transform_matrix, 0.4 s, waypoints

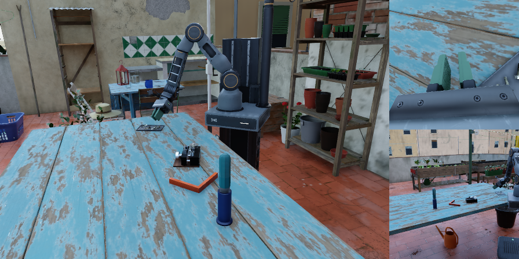R 329 -328 861, 76 -11 -65, -29 -94 -18, 17. Base. Camera 1533 494 1277, -85 -42 -32, -43 90 -3
matrix: 0.587 -0.288 0.756 0.329 -0.323 -0.940 -0.108 -0.328 0.742 -0.181 -0.645 0.861; gripper: 0.017
base: 0.000 0.000 0.000

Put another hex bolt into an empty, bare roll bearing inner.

matrix: 0.481 -0.600 0.639 0.279 -0.398 -0.799 -0.451 -0.408 0.781 -0.038 -0.623 0.846
